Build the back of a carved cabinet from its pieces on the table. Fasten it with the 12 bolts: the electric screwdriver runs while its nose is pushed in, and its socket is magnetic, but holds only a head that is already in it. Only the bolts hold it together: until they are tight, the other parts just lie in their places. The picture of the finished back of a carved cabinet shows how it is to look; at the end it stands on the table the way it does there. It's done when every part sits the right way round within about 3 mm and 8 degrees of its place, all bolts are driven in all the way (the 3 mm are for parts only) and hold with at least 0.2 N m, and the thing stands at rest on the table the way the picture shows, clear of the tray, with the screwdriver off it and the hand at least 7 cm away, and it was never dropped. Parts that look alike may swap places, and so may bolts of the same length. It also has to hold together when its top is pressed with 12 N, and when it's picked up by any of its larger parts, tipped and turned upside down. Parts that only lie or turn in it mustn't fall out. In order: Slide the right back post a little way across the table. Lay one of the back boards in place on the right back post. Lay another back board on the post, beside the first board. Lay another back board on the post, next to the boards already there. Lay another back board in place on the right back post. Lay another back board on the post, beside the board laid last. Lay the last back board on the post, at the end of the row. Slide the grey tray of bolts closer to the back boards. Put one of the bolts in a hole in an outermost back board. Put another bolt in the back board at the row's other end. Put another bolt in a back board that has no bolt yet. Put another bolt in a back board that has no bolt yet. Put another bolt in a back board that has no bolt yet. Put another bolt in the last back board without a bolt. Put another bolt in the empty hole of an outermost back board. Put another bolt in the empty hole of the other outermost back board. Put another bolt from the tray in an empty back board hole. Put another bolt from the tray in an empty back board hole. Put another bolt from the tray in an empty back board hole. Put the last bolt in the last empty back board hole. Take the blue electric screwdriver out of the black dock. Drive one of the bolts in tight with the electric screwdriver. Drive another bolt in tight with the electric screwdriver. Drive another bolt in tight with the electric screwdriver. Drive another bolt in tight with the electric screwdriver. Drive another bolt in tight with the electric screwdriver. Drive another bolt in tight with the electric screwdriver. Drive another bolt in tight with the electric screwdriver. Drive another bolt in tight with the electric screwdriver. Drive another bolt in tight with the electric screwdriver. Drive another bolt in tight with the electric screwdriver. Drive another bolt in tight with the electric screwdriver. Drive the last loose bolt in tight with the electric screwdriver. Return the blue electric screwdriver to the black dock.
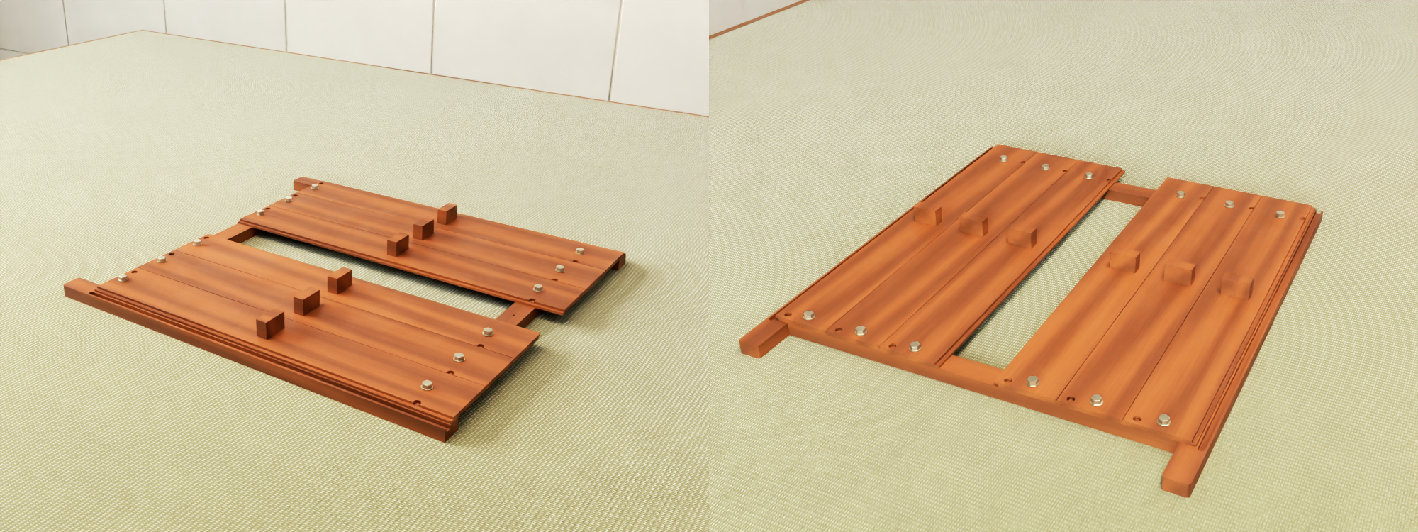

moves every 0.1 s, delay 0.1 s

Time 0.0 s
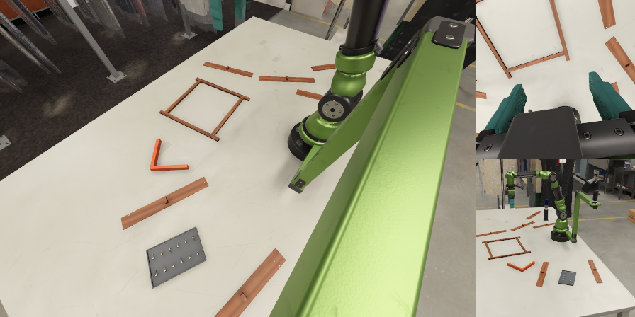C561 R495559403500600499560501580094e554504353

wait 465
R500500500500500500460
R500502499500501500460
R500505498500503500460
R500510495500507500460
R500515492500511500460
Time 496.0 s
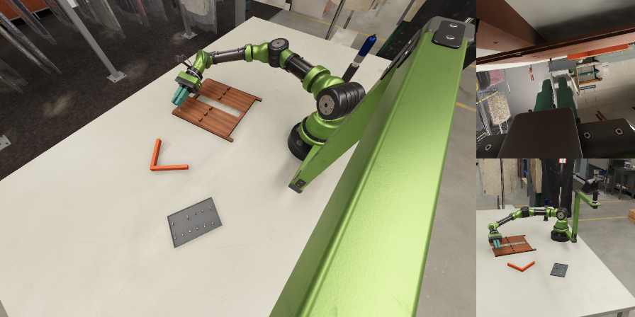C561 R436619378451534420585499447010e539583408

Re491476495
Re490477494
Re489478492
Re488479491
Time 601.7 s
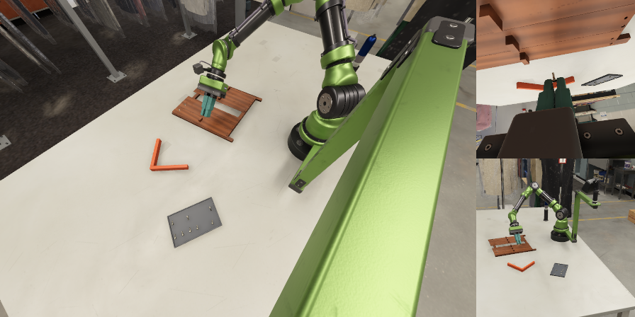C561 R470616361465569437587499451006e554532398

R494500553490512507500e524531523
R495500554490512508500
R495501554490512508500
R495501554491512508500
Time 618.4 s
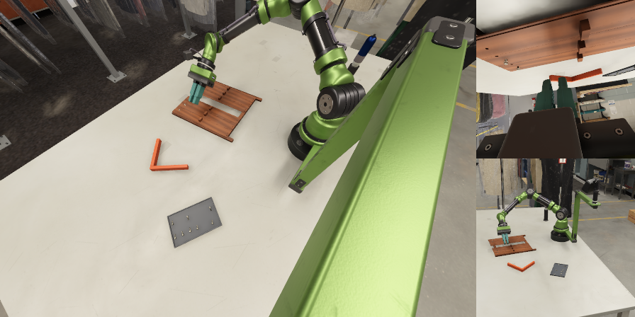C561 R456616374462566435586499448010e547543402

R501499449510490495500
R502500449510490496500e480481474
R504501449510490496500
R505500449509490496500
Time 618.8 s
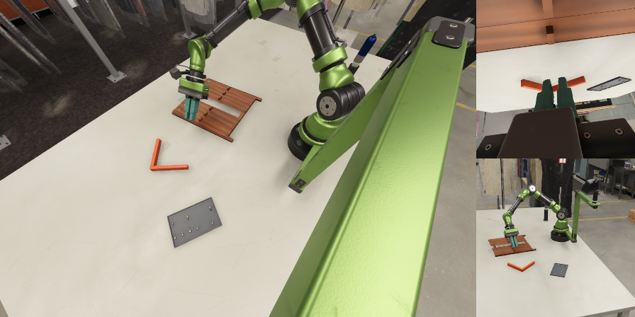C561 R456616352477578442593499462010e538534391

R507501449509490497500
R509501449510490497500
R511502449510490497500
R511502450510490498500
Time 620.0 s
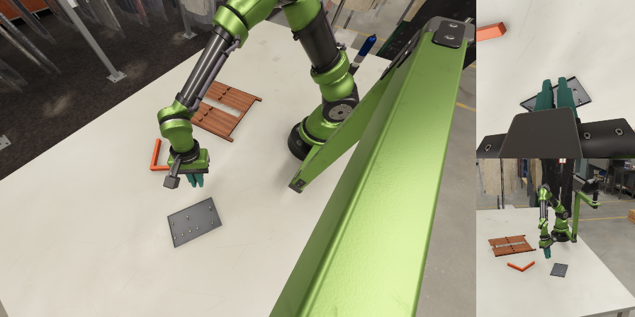C561 R472620289502598480600499506010e520521343

R518505459511490502500
R516504465509491502500
R512503475506493501500
R507503485504496501500
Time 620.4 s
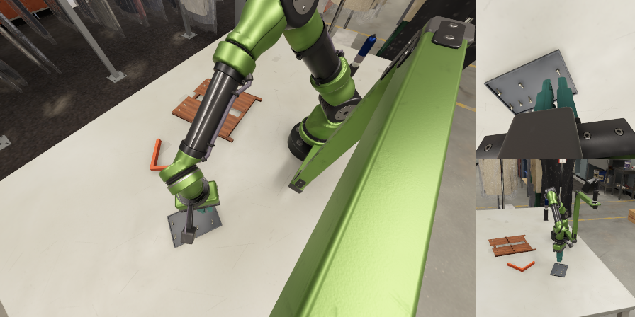C561 R480622272502600497598499521010e519523326

R503501493
hold
hold
hold
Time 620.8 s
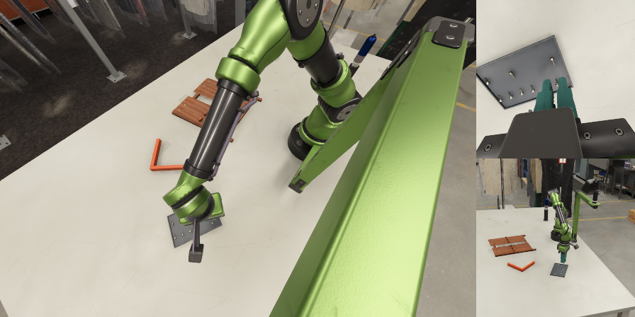C561 R482623268501600501597499524010e519524322

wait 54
R500503499
R500507497500499500500
R501512495
R502516494
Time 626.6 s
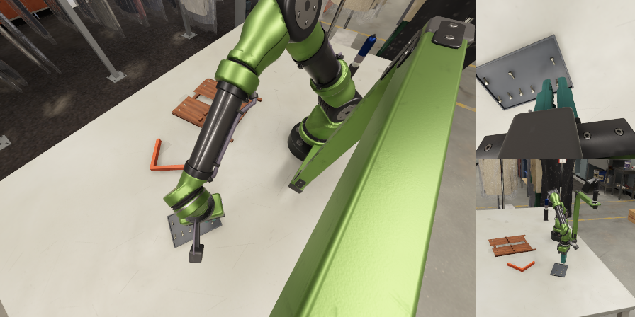C561 R482624267501600501597499525010e518525321

R502515495
R501512497
R500508499
R500504500
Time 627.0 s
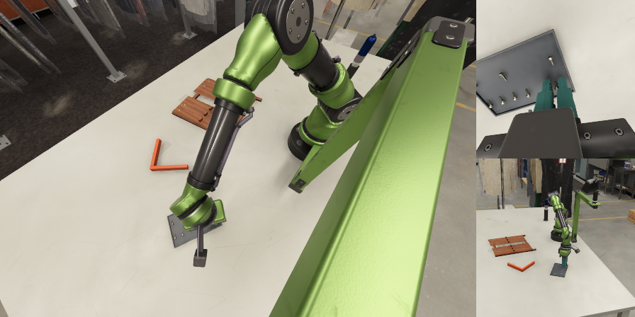C561 R483630265501600501597499525010e516528319

R500502500
hold
hold
R500500500500500500490
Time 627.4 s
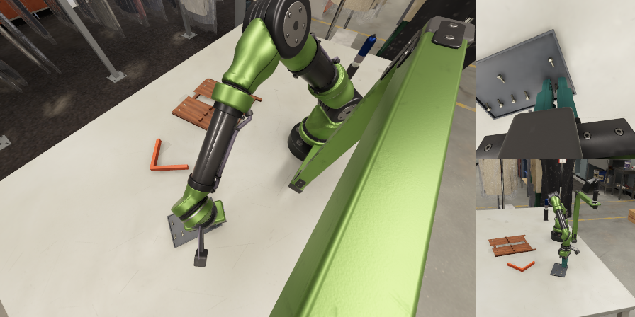C561 R482632265501600501597499525010e516529318

hold
hold
hold
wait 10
R500498500
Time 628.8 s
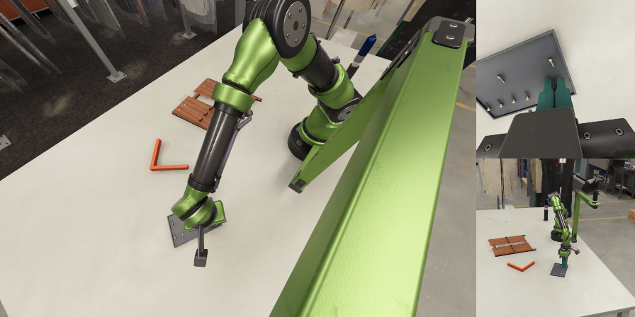C561 R483632265501600501597499525006e516529318

R499495501
R494493504
R489494506
R489499506
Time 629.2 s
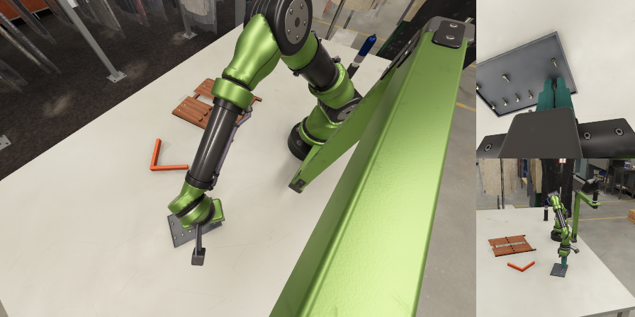C561 R481630266501600501597499525006e516528319

R491505505
R495506503
R498505501
hold
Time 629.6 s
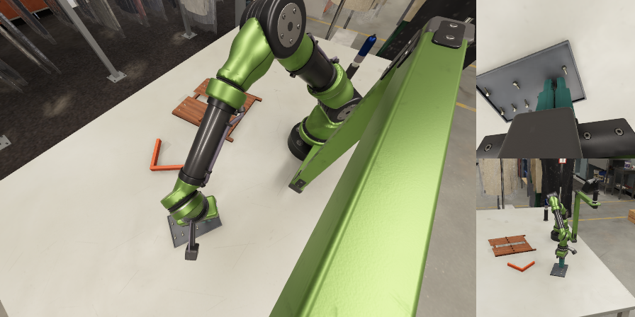C561 R478631268501600501597499525006e515529320

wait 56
R500500500500500500514
R500500500500500500504
hold
R500499500
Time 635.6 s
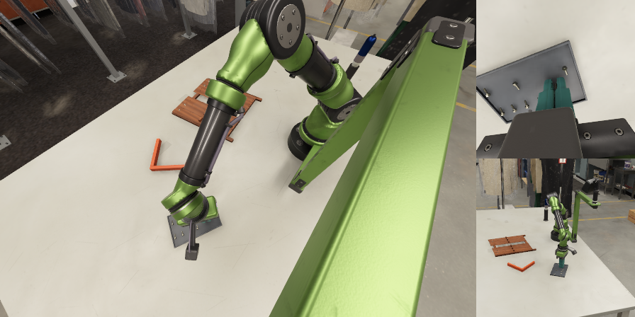C561 R478631268501600501597499525006e514530320

R500497500
R500492500
R500487501501500500500
R499485503502500501500
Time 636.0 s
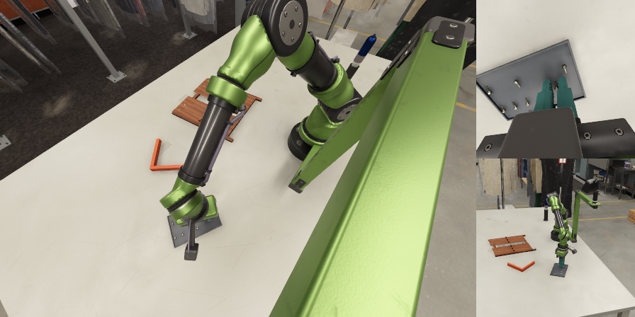C561 R478629268501600501597499525010e515529320

R499485504503500501500
R499489504503500501500
R499493503502500500500e501498502
R500496502502500500500
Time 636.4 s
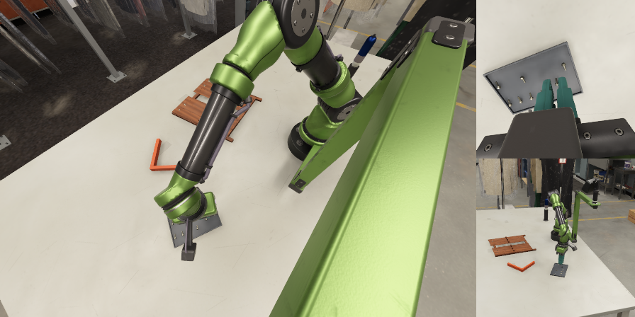C561 R477624270499600505597500525010e518526320

hold
R500500501
hold
hold
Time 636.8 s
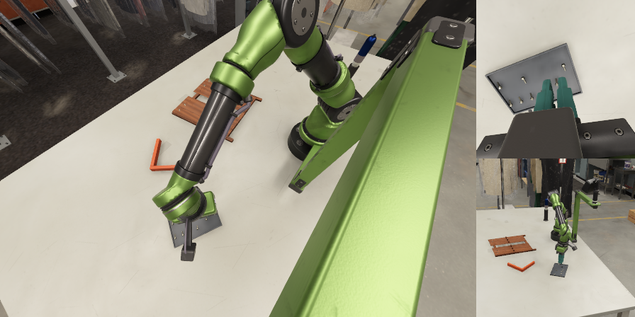C561 R477623270499600506597499525010e518526320

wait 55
R500502497
R501506494500501500500
R503511489
R504515485
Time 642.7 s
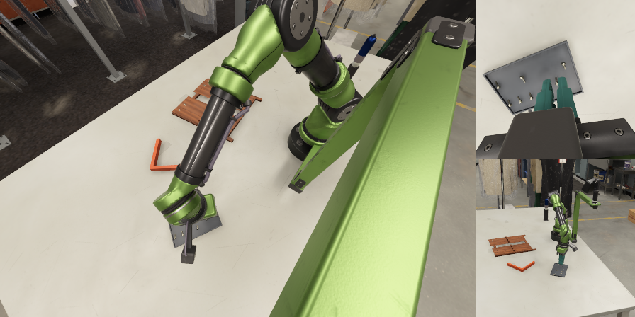C561 R478625269499600506597499524010e517527320

R503515487
R502513492
R501509497
R500506499
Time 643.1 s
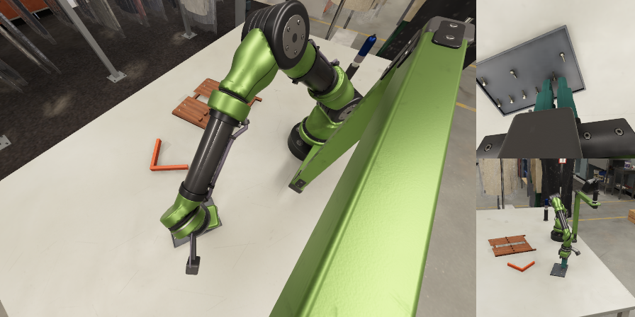C561 R479631264499600506597499524010e515530315

hold
hold
R500500500500500500490
hold
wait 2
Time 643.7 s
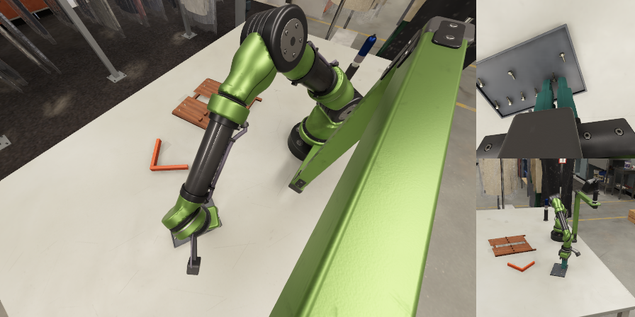C561 R479632264499600506597499524010e515531315

hold
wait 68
R500499501
R500496501
R499492504498501500500
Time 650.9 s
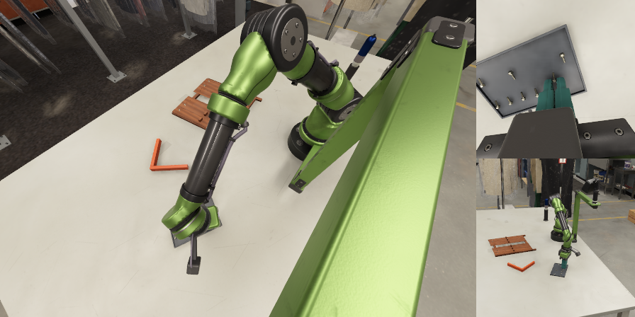C561 R479631264499600506597499524006e515531315

R498488511496503499500
R497486522494505498500
R495486533491507498500
R493488542488509498500
